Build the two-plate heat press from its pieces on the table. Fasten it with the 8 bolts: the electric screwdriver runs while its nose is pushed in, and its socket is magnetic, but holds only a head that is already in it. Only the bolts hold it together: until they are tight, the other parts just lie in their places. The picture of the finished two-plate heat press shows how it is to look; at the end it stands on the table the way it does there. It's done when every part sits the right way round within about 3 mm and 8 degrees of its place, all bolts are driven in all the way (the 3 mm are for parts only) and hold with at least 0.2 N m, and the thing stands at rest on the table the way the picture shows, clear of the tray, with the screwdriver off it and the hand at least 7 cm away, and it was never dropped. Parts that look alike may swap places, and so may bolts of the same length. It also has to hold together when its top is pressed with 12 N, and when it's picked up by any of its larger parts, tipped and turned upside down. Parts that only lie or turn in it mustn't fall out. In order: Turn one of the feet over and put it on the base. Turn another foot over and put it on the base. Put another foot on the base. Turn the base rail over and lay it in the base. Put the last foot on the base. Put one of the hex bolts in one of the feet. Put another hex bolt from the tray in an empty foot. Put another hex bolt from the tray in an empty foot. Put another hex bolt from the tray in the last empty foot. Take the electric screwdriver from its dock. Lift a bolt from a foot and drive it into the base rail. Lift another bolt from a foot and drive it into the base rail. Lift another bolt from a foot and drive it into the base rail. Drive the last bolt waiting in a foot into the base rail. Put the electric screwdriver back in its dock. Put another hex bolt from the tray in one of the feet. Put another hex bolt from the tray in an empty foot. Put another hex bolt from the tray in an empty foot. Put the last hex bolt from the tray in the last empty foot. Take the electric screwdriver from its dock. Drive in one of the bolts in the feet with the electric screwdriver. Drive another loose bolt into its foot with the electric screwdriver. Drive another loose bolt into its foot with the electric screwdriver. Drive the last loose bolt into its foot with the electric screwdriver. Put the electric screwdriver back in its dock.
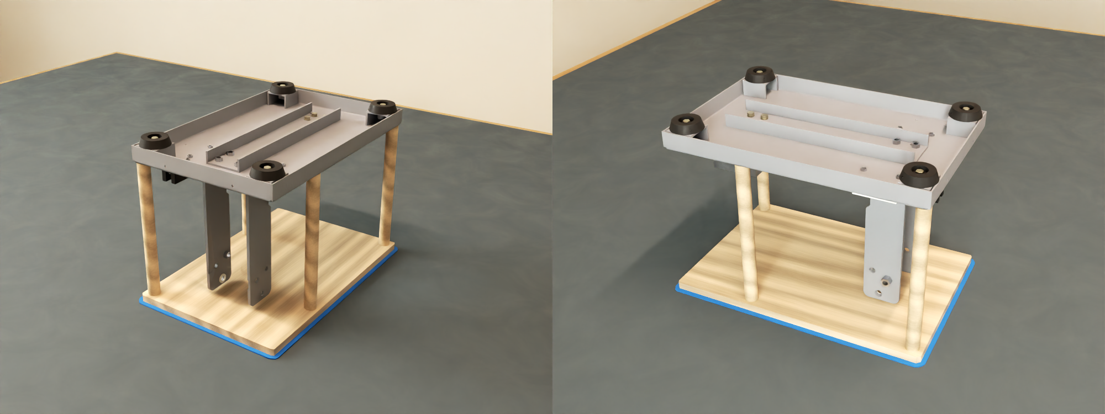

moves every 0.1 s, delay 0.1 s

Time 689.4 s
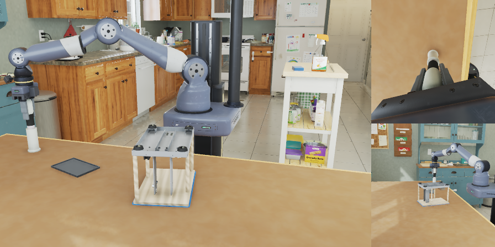C516 R346580573500600501511499599034e427499589

R501457501
R501449500
R503448500
R503447500
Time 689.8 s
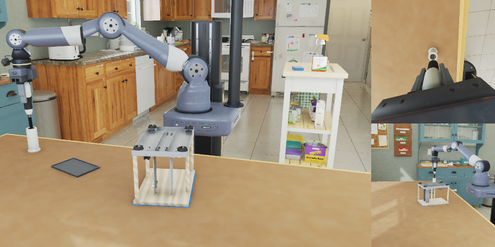C516 R347560573500600501511499599034e429494590

R503447499
R508450494
R519459484
R529467475
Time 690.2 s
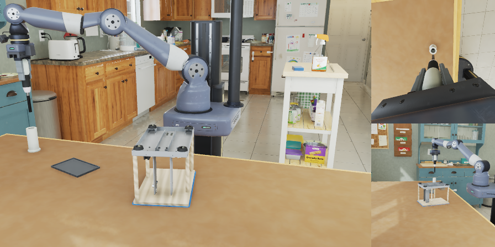C516 R351540570500600501511499599034e433489588

R535479470
R538487468
R539493467
R539496467
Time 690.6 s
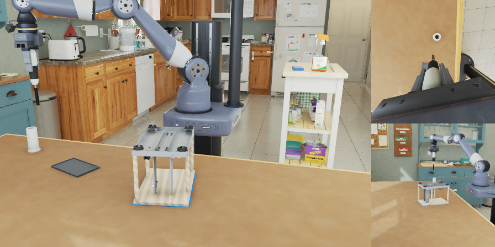C516 R366534556500600501511499599034e446475584

R540497467
R541497466
R540498466
R539499468
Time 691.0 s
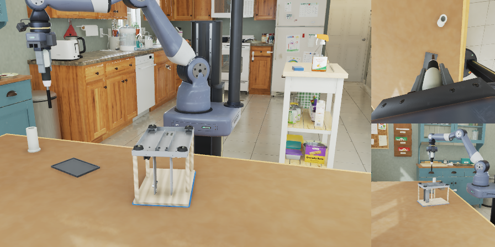C516 R383533541500600501511499599034e458466580

R540498468
R541498466
R540498467
R540498467
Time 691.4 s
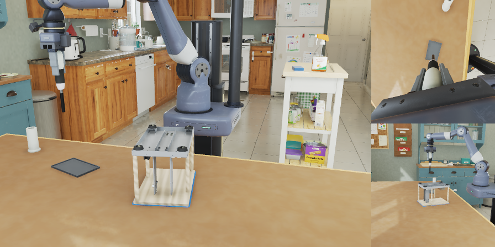C516 R400533527500600501511499599034e468462576

R540498467
R539499468
R540499467
R539498467499500500500
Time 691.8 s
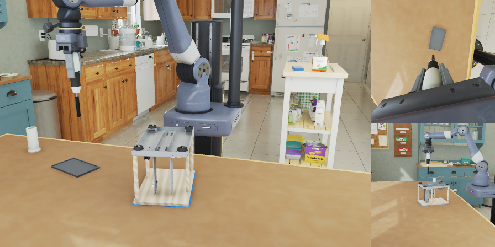C516 R419533510500600501511499599034e475460572

R539498467
R538498468
R539498467
R539499467
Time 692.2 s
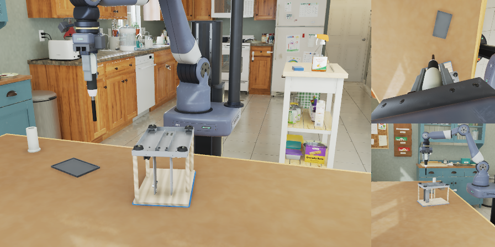C516 R434533497499600501511499599034e481460566

R539499467
R539499466
R539499466
R536500468
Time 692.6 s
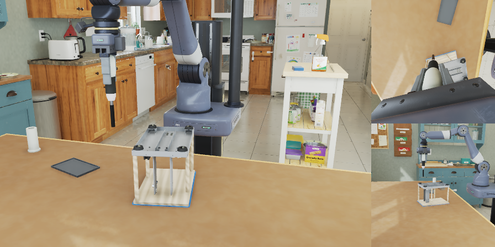C516 R453533480499600501511499599034e486463558

R533500472
R528500477
R520499484
R513499490
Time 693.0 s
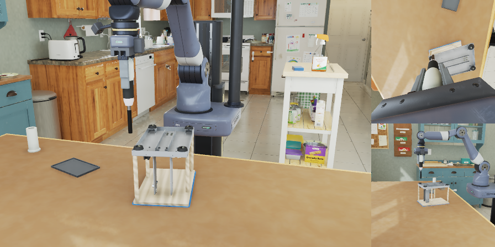C516 R464534471499600501511499599034e490467551

R506499496
R503499499
R501498500
hold
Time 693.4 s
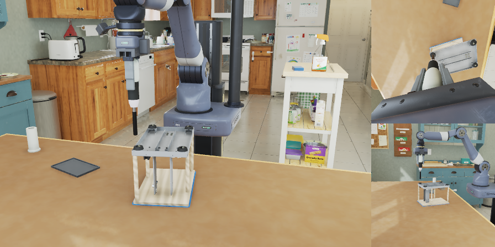C516 R465534470499600501511499599034e490468550

hold
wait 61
R500499501
R500504497
R499511491
